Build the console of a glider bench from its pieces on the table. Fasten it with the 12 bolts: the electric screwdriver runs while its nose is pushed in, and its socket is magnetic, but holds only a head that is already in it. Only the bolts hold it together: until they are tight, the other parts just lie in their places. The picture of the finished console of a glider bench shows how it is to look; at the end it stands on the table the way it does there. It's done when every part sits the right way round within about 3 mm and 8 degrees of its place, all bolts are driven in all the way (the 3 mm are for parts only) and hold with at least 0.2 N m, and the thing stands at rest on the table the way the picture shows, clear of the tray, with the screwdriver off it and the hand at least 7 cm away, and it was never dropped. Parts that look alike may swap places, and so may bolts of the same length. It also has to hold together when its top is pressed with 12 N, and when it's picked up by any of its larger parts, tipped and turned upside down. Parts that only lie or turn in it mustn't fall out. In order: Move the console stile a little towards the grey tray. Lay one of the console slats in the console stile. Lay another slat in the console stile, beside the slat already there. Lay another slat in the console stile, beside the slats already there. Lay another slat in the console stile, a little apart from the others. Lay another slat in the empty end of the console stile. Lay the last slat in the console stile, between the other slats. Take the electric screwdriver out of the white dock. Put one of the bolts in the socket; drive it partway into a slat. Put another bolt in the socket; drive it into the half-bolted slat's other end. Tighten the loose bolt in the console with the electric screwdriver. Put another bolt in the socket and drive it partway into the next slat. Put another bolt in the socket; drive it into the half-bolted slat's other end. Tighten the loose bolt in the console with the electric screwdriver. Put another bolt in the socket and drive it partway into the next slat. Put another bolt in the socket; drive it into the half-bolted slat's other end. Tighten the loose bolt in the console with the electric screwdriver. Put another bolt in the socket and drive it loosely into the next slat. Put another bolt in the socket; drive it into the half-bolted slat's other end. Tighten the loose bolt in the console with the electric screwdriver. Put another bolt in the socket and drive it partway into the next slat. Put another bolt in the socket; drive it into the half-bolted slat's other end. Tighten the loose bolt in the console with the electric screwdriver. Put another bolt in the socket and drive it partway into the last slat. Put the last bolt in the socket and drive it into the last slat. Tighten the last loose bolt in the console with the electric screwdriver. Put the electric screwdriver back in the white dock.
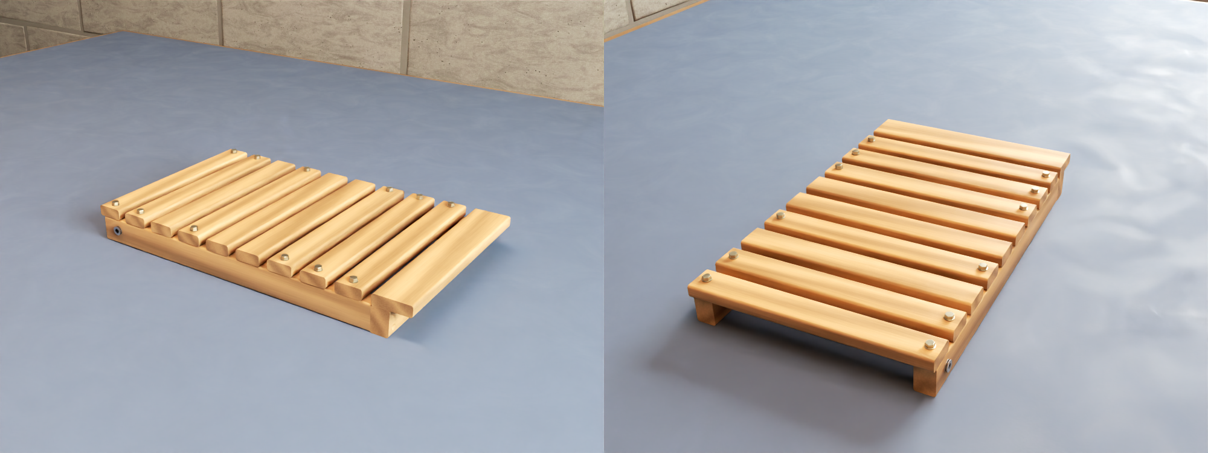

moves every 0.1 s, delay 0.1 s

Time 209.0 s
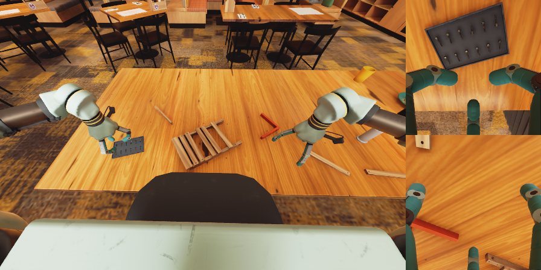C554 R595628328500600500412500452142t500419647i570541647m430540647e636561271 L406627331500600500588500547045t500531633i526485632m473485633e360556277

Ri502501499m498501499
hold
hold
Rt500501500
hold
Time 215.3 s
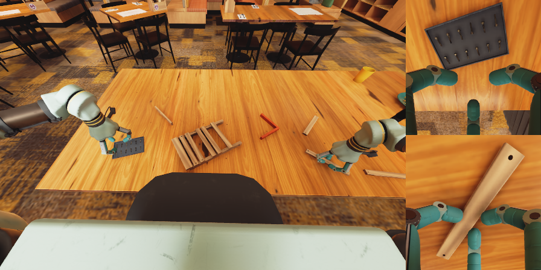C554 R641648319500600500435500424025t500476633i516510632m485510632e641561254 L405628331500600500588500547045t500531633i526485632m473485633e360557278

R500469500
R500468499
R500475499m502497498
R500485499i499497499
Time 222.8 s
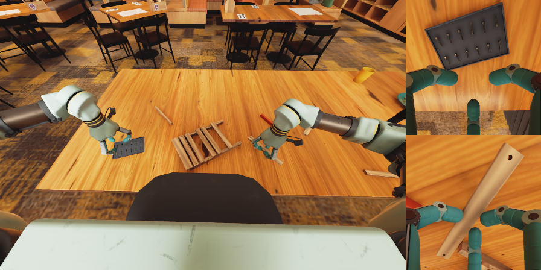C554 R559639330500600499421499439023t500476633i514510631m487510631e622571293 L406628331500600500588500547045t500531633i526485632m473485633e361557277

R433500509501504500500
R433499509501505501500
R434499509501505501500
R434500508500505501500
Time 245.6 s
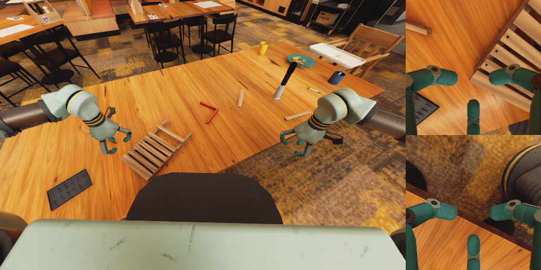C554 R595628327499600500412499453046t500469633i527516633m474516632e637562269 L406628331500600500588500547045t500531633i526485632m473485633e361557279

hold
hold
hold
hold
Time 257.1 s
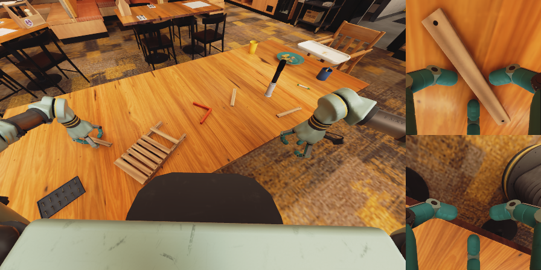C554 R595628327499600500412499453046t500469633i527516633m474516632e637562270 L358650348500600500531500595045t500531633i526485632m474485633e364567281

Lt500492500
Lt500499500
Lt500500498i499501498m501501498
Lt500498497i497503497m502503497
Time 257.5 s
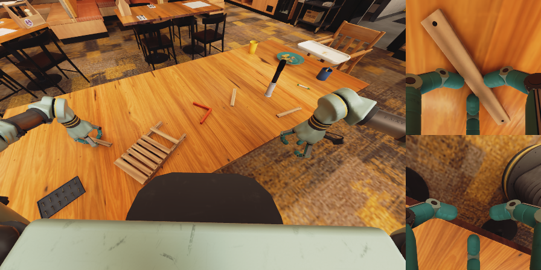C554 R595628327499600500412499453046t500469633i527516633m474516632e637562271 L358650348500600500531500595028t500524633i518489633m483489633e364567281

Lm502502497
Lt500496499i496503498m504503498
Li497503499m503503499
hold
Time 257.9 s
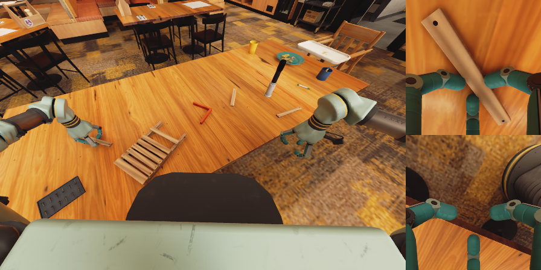C554 R595628327499600500412499453046t500469633i527516633m474516632e637562270 L358650348500600500531500595025t500524632i516489631m485489631e364567281

L500495499i499503499
L500490499m501503499
L500482499
L500474499i498503498m501503498
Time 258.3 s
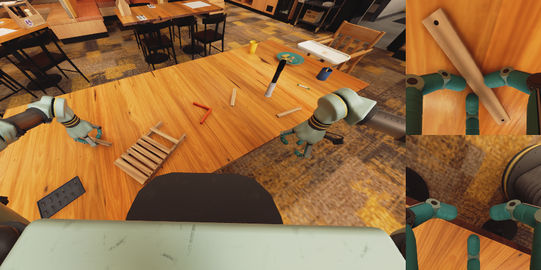C554 R595628327499600500412499453046t500469633i527516633m474516632e637562270 L358649348500600500531500595024t500524633i515490631m485490632e363566281

L500468499
L500466499
L500472499i499502499
L501483499
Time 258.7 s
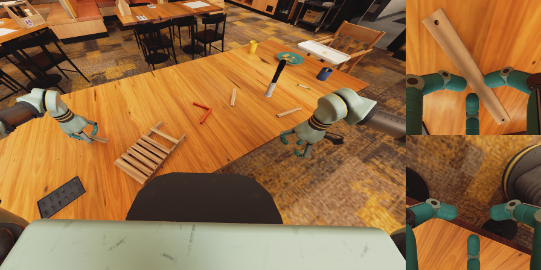C554 R595628327499600500412499453046t500469633i527516633m474516632e637562270 L358639348500600500530500595024t500524633i515490631m486490631e362562279

hold
hold
hold
hold
hold
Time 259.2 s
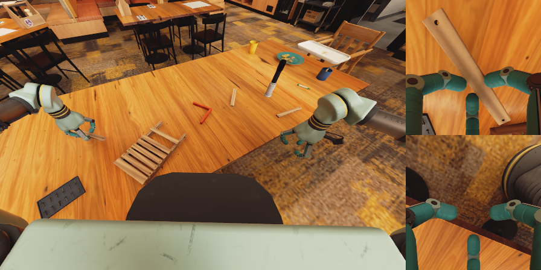C554 R595628327499600500412499453046t500469633i527516633m474516632e637562270 L358637348500600500531500595024t500524633i515490631m486490631e362561279

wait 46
L506498499500501499500
L518499498500502499500
L533500497500503500500
L547501496500504500500e502498504
L557500496500505500500
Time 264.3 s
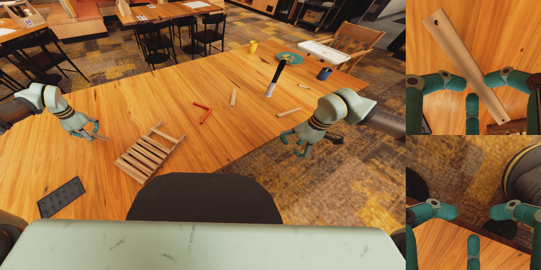C554 R595628327499600500412499453046t500469633i527516633m474516632e637562270 L369637347500600500534500594024t500524633i515490631m486490631e362562279

L564499496500505500500
L567500495500505500500
L568502493500505499500
L567502494500505499500
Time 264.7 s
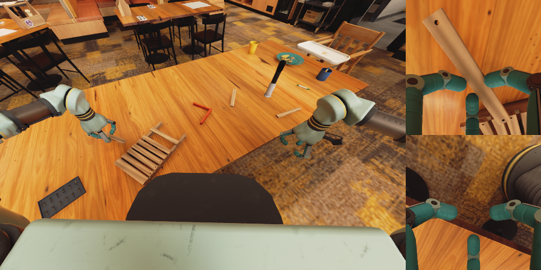C554 R595629327499600500412499453046t500469633i527516633m474516632e636562270 L388638346500600500539500592024t500524633i515490631m486490631e363562282

L565502497500505499500
L566501499500506500500
L567502499500506500500
L567503498500506500500
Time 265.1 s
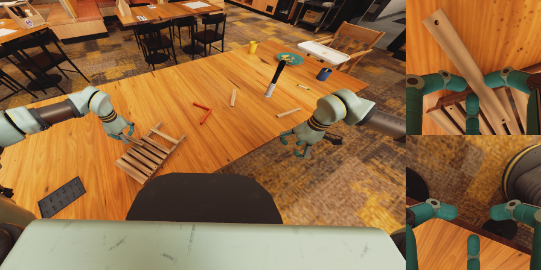C554 R595629327499600500412499453046t500469633i527516633m474516632e636562270 L410639346500600500545500589024t500524633i515490631m486490631e369565291

L566503499500505499500
L563502499500505499500
L561501499500505499500
L553500498500504500500e531504531
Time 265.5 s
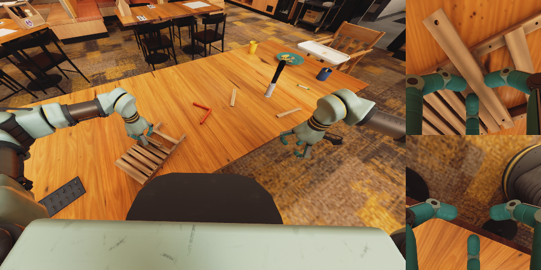C554 R595629327499600500412499453046t500469633i527516633m474516632e636562270 L434641346501600500550500586024t500524633i515490631m486490631e378568301

L540500498500503500500
L525500499500502500500
L512499499
hold
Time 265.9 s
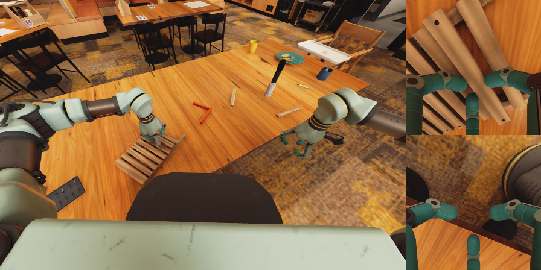C554 R594628327499600500412499453046t500469633i527516633m474516632e636562270 L443640345500600500552500585024t500524633i515490631m486490631e384568307

hold
hold
hold
hold
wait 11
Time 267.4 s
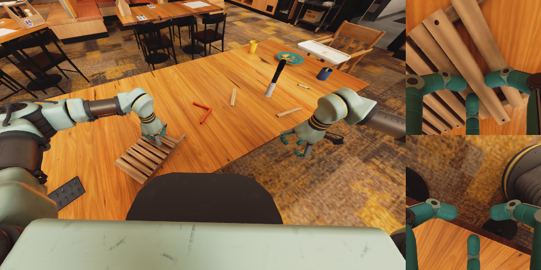C554 R595628327499600500412499453046t500469633i527516633m474516632e636562270 L443640345501600500553500585024t500524633i515490631m486490631e385568307

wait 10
Lm501502499
hold
hold
L499500500
L498503501501500501500
L497506501
L497507500
L498506500
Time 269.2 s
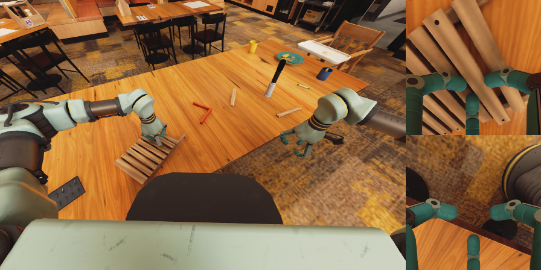C554 R595628327499600500412499453046t500469633i527516633m474516632e636562270 L442642346500600500553500585024t500524633i515490631m486490631e385569307

hold
hold
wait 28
Lt500498498i502501500m498501500
Lt500501499i506498501m494498501
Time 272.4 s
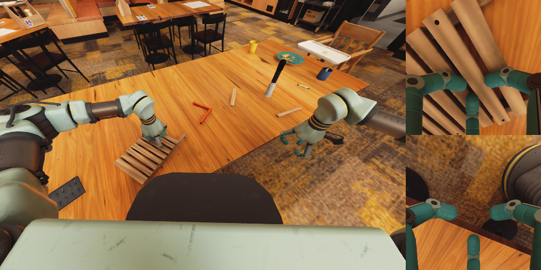C554 R595628327499600500412499453046t500469633i527516633m474516632e636562270 L442643346500600501553500585024t500524633i515490631m486490631e385569307

Lt500503500i508497502m491497502
Li508497502m492497502
Li504498501m496498501
hold
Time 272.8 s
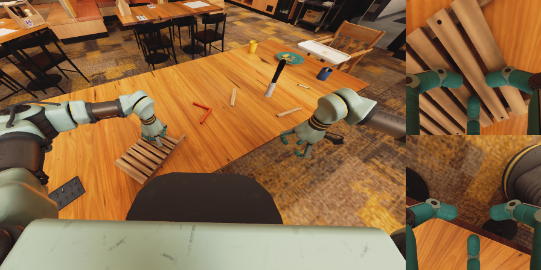C554 R595628327499600500412499453046t500469633i527516633m474516632e636562270 L442643346500600501553500585038t500527633i523487633m477487633e385569307

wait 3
L499495499t500504500i504498500m496498500
L499483499
L495472497
L484466493
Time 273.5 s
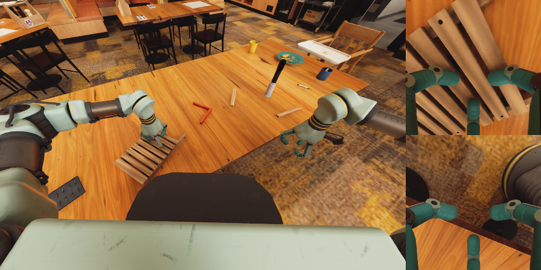C554 R595628327499600500412499453046t500469633i527516633m474516632e636562270 L442639346500600501552499585045t500531633i526485633m474485633e384567307

L470469486
L457478482
L449487479
L445494477499500500500
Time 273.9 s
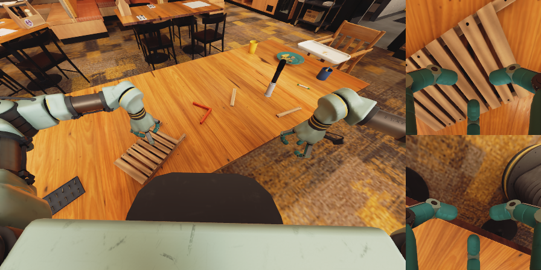C554 R594628327499600500412499453046t500469633i527516633m474516632e636562270 L430631341500600501552499585046t500531633i527485633m473485633e374561299

L446495477
L447495477
L452494479
L460495483
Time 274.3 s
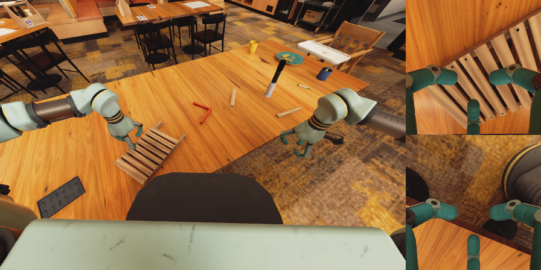C554 R595628327499600500412499453046t500469633i527516633m474516632e636562270 L412630334500600500553500585046t500531633i527485633m473485633e364559284

L472496487
L484497493
hold
hold
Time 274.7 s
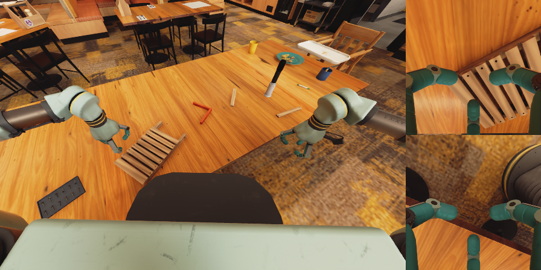C554 R595628327499600500412499453046t500469633i527516633m474516632e637562271 L405629331500600500553500585046t500531633i527485633m473485633e361558278

hold
L500499499500500499500
hold
hold
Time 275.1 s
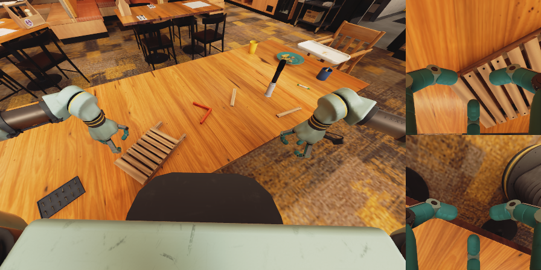C554 R595628327499600500412499453046t500469633i527516633m474516632e636562271 L405629331500600500553500585046t500531633i527485633m473485633e361558277

hold
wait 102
B501498501
B504490503
B510480505
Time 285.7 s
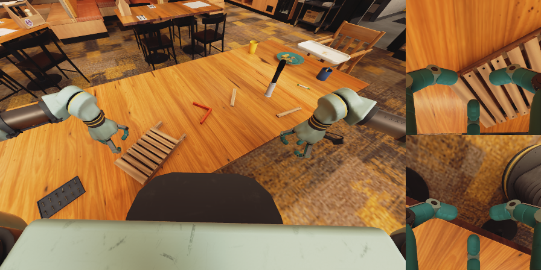C554 R595628327499600500412499453046t500469633i527516633m474516632e638562271 L405629331501600500553499585046t500531633i527485633m473485633e362558278

B515469508
B519460511
B523452513
B527446514
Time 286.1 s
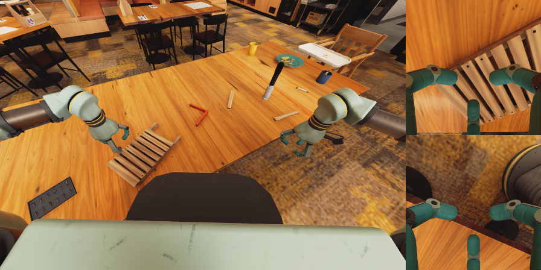C554 R595628328499600500412499453046t500469633i527516633m474516632e637562271 L406629332501600500553500585046t500531633i527485633m473485633e361558278

B529441516
B529439517
B529439517
L500498498 B529441516
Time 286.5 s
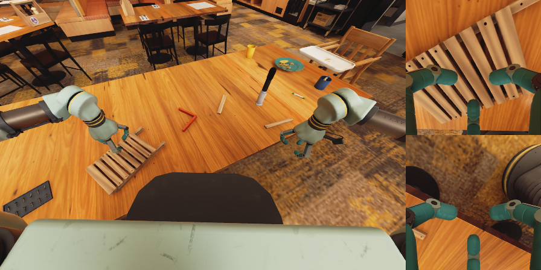C554 R594628327499600500412499453046t500469633i527516633m474516632e636562271 L405629331501600500553500585046t500531633i527485633m473485633e360558277

B527445515
B524451513
L498499498500500500500 B520458511
B516466509
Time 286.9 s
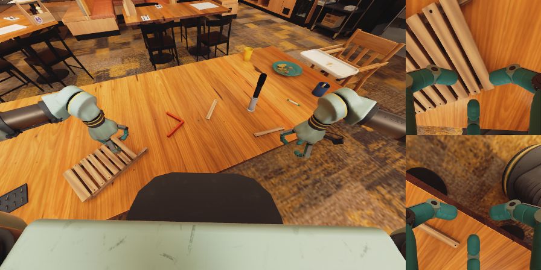C555 R594628327499600500412499453046t500469633i527516633m474516632e635562270 L404629331500600500553500585046t500531633i527485633m473485633e359558276

B511476507
B506487504
B503494501
L497500499 B504490502
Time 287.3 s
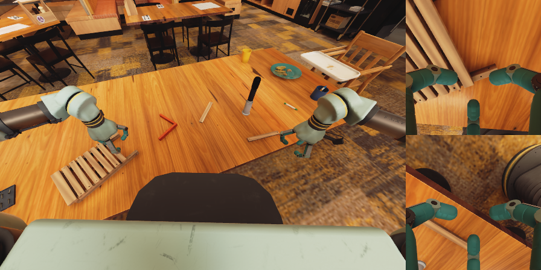C554 R594628327499600500412499453046t500469633i527516633m474516632e635562270 L404629330500600500553500585046t500531633i527485633m473485633e359558276

B508480506
B513469509
B517459511
B520450513
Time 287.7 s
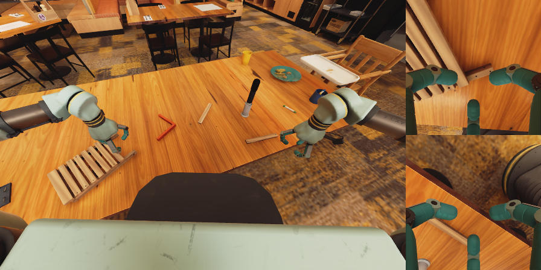C554 R596628328499600500412500453046t500469633i527516633m474516632e641562273 L406629332501600500553500585046t500531633i527485633m473485633e365558279

B523444515
B524440517
B525438517
B526437517
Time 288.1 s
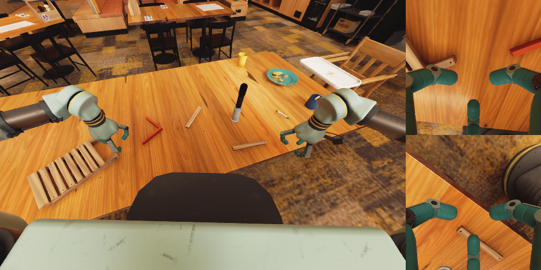C554 R595628327499600500412499453046t500469633i527516633m474516632e637562271 L405629331500600500553500585046t500531633i527485633m473485633e361558278

B525439517
B523443516
B521449514
B518456512
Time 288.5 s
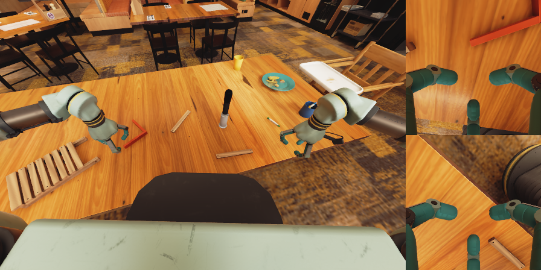C554 R594628327499600500412499453046t500469633i527516633m474516632e638562272 L404629331500600500553500585046t500531633i527485633m473485633e362558277

B514465510
B509476507
B505487503
hold
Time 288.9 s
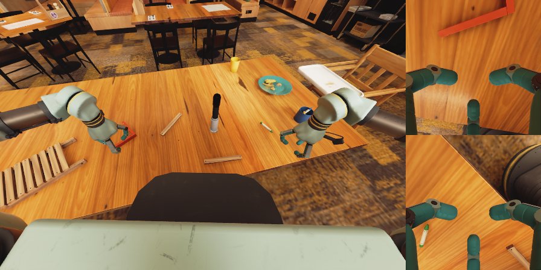C555 R594628327499600500412499453046t500469633i527516633m474516632e635562270 L404629331500600500553500585046t500531633i527485633m473485633e359558276

hold
hold
hold
hold
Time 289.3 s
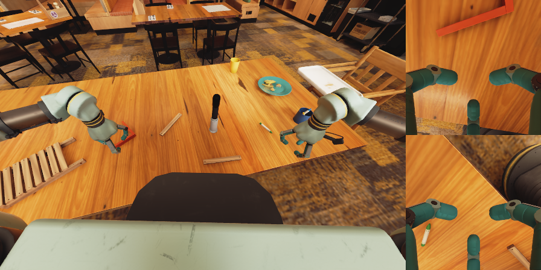C554 R595628327499600500412499453046t500469633i527516633m474516632e637562271 L405629331501600500553500585046t500531633i527485633m473485633e361558278

hold
hold
hold
hold
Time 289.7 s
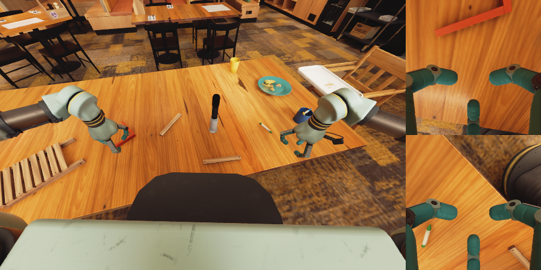C554 R595628327499600500412499453046t500469633i527516633m474516632e636562270 L405629331500600500553500585046t500531633i527485633m473485633e360558277

hold
hold
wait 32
L502499501500498500500
L510499510500489500500
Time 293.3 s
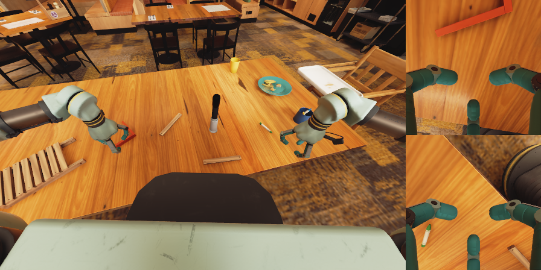C554 R595628327499600500412499453046t500469633i527516633m474516632e636562271 L405629331500600500552500586046t500531633i527485633m473485633e361558278

L521500520500478500500
L532502532500467500500
L539504539500460500500
L542506543500456500500
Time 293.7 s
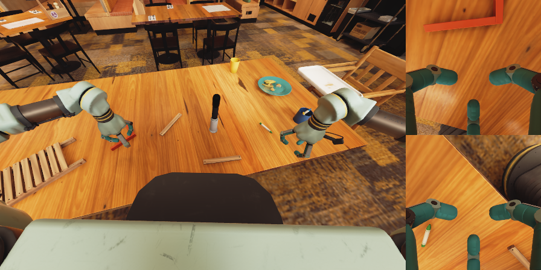C554 R595628327499600500412499453046t500469633i527516633m474516632e636562271 L413630340501600500523500597046t500531633i527485633m473485633e367560288

L543506543501454501500
L543507541501453501500
L543506540501453501500
L544506540501453500500
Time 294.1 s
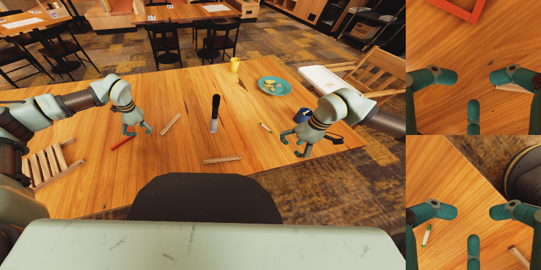C554 R595628327499600500412499453046t500469633i527516633m474516632e636562270 L429632356500600500464500593046t500531633i527485633m473485633e380566303

L544505540500454500500
L544504540501455500500
L541503537501457500500
L533502530501465500500
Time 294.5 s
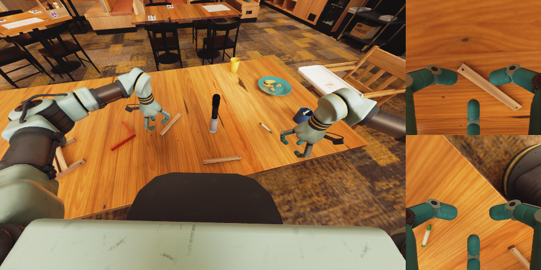C554 R594628327499600500412499453046t500469633i527516633m474516632e636562270 L442634368500600500426500567046t500531633i527485633m473485633e396571315

L523501521500475500500
L512500511501486500500
L505499504
hold
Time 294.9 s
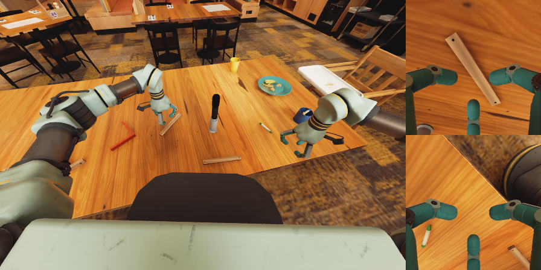C554 R594628327499600500412499453046t500469633i527516633m474516632e636562270 L449635374499600500413500549046t500531633i527485633m473485633e404572319

hold
hold
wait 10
L499500499
L503507503
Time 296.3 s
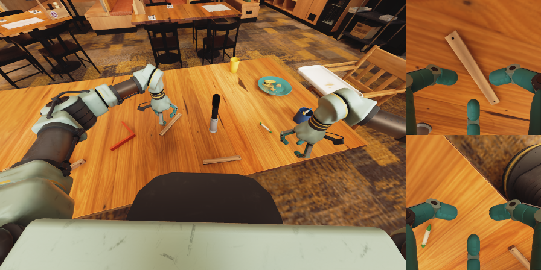C554 R594628327499600500412499453046t500469633i527516633m474516632e636562270 L449635374500600500413499549046t500531633i527485633m473485633e404572319

L509517507
L512524509
L512527508
L507524505499500500500
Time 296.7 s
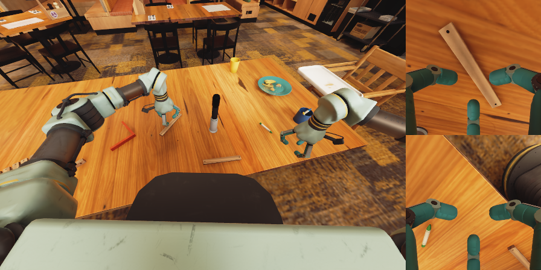C554 R594628327499600500412499453046t500469633i527516633m474516632e636562270 L452642376500600500413500549046t500531633i527485633m473485633e409576321

L503519502
L501516499
L499515499
L499511499
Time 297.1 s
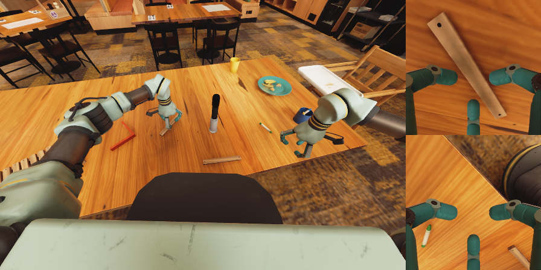C554 R594628327499600500412499453046t500469633i527516633m474516632e636562270 L453649377500600499413500549046t500531633i527485633m473485633e412579321

hold
hold
hold
Lt500499500i497501500m502501500
Lt500491500i490505500m510505500
